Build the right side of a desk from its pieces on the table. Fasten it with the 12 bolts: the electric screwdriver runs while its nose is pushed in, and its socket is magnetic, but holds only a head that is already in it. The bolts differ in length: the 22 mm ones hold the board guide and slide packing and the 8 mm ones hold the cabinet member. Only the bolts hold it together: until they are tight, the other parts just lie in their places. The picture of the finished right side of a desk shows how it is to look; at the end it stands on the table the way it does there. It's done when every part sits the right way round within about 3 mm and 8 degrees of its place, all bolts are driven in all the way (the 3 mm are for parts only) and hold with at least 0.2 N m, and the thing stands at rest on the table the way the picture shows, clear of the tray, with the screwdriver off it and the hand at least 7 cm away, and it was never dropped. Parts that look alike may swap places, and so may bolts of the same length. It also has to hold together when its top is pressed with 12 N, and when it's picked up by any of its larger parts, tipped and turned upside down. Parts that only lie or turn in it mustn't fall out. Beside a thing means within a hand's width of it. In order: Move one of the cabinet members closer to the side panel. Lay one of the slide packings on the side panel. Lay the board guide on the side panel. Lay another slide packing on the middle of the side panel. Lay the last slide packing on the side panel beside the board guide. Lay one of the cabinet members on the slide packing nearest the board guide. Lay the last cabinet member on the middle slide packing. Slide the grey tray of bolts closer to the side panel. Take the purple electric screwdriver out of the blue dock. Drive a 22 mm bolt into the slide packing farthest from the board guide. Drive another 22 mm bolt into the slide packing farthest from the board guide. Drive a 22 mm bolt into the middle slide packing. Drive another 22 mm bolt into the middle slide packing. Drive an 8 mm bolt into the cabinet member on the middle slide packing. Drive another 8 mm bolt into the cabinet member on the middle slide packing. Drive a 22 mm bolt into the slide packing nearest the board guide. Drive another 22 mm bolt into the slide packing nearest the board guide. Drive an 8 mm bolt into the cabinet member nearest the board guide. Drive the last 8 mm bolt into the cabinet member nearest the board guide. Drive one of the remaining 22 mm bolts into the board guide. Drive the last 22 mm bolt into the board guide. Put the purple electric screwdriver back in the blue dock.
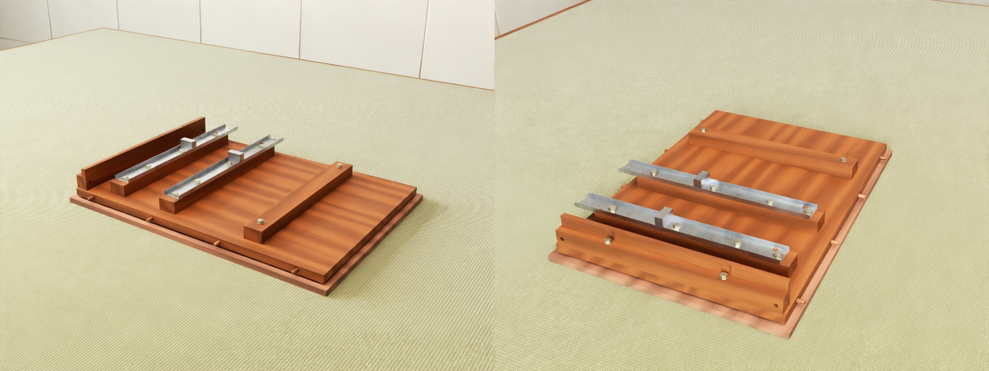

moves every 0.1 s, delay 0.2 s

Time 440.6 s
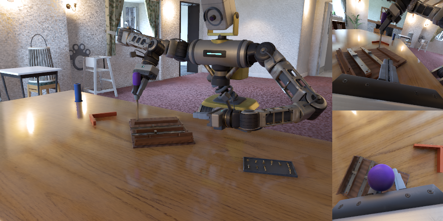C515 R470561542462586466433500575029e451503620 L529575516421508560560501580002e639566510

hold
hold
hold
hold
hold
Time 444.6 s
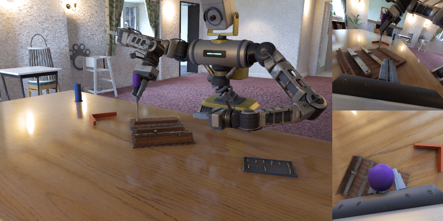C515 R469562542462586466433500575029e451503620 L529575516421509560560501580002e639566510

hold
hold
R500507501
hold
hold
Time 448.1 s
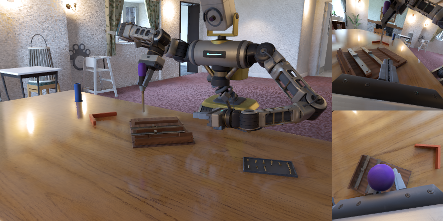C515 R480549538462587467434500575029e456495612 L529575516421509560560501580002e639566510

R541488479
R542489480
R542490480e528487466
R542489480
R541488480
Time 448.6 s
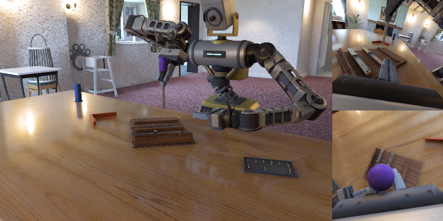C515 R502543527462587467434500575029e469488592 L529575516421509560560501580002e639566510

R540490481
R538492483
R534493484
R527496487
R518500491e516498491
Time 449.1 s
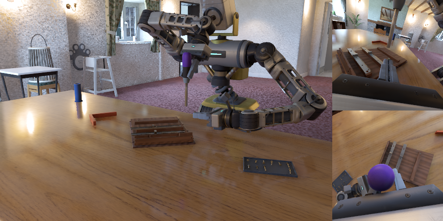C515 R523538517462587467434500575029e486485577 L529575516421509560561501580002e639566510

R510502495
R504503498
R500503499
hold
hold
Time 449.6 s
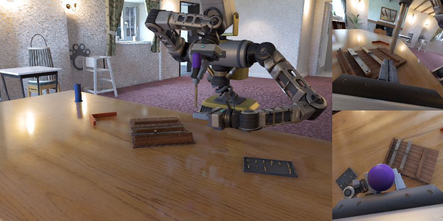C515 R529540514462586467434500575029e491485574 L529575515421509560560501580002e639566510

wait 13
L500499500
L501497500
L502495500
L501495499
L500495499
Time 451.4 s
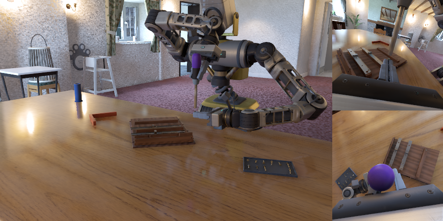C515 R529540514462586467434500575029e491485574 L529574516421509560561501580002e639565510

L500496500
L501497500
L501498499
hold
L500499500
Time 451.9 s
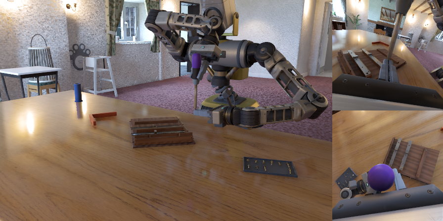C515 R529540514462586467434500575029e491485574 L530572515421509560560501580002e640564510

L500498500
L500498500
L500497500
L499496500
L499496500
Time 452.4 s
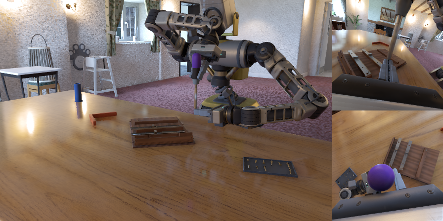C515 R529539514462586467434500575029e491485574 L530572515421509560560500580002e640564509

L499496501
L500495501
hold
L500496500
L499495500
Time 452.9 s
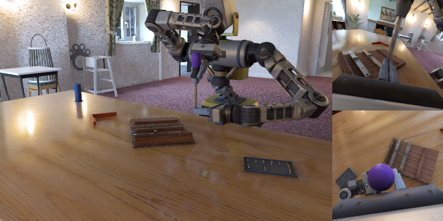C515 R529539514462586467434500575029e491485574 L529571515421509560560500580001e640564509

hold
L500497500
L500496500
hold
L500498500
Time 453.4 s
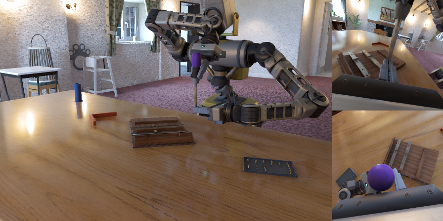C515 R529539514462586467434500575029e491485574 L529570515421509560561501579000e640563509

R500504500 L500500500
R500504500 L501502500
L501503500
L500502500
L500501500
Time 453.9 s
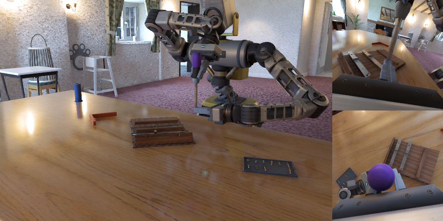C515 R529539514462586467434500575029e491485574 L530570515421509560561501579000e640564509

hold
hold
hold
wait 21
L500500500501500500514
L500500500501500500508
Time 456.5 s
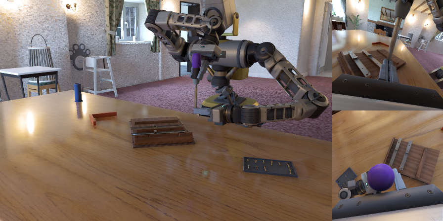C515 R529540514463586467434500575029e491485574 L529571515421509560560500580002e640564509

L500501500500500500500
hold
L501501500
L502501499
L503500497
R500498500 L505501495499500500500
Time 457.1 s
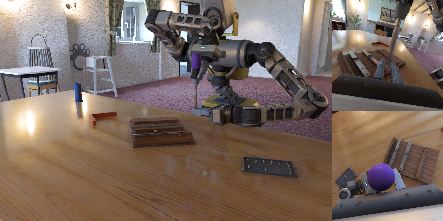C515 R529540514462587467434500575029e491485574 L530571515421508560560500580010e640564509

R500497501 L507501493498500499500
R499495502 L511503488493501498500
R497495505 L515505481487502497500
R493497512 L519507474480504496500
R489500521 L524510469474505494500
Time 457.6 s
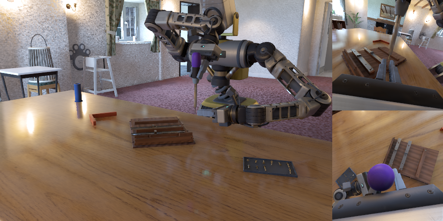C515 R528539515462587467434500575029e490485575 L535572509422517560562507578010e642560508

R484504529 L527512466471507493500e506475489
R481508536 L528513463470509492500
R478513540e472499525 L528514461470511491500
R478516541 L529513460470513491504
R479515538 L529511461471515490500
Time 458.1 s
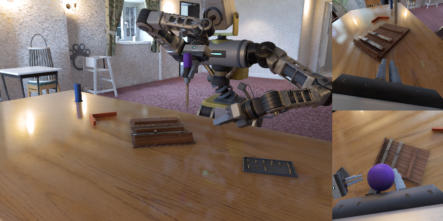C515 R519542531462586466434500575029e477484585 L549579490435557551575535556010e644549503

R481515535 L529509462473516488500
R485513528 L529509462474517487497
R491511519 L529508461475518487500
R496509510 L530509461477520486500
R498506503 L531510461478521484500
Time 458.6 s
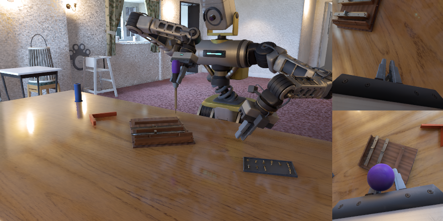C515 R510550548463586466434500575029e466487595 L566584468464589528593534511011e641543498

R499503501 L528509464481519484500
L524508468484517486500
L517507475488514489500
L512507483492510492500
L506506491495505496500
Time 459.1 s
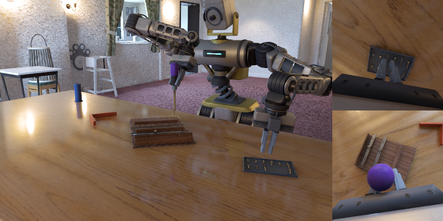C515 R509552549462587467434500575029e466488596 L580588450495600504596505471011e636540496

L502505497
L501503500
L500502500500500499500
hold
hold
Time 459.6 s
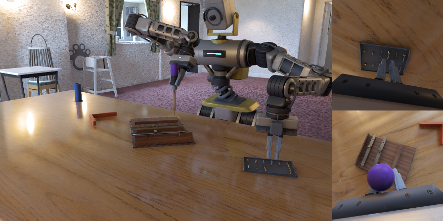C515 R509552549462587467434500575029e466488596 L582591448500600500594500467011e636540496

hold
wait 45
L501500501
R501501500 L501501502
R501503501 L502503504
R501504501 L502504505
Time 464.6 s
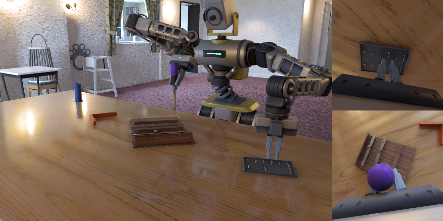C515 R509552549462587467434500575029e466488595 L582591448500600500594500467011e636540496

R501504501 L502504505
R501503501 L502505503
R501503500 L501506502500499500500
R500503500 L500506501
R500503500 L500504500
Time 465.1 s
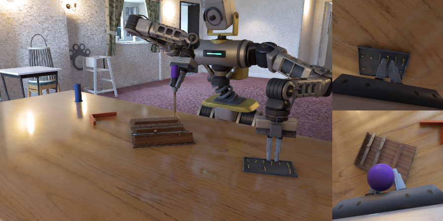C515 R510554549462587467434500575029e466489594 L583593450500600500594500467011e638541497

R500502500 L500503500
R500501500 L500503501
R500501499 L500503501
L500503500
R500500499 L500503500
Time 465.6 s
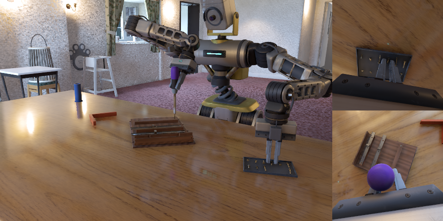C515 R510556549462587467434500575029e466490594 L583595450500600500595500467011e638542497

R499501499 L500503500
R500502500 L500503500
R500503500 L500502499
R501505500
R501505500
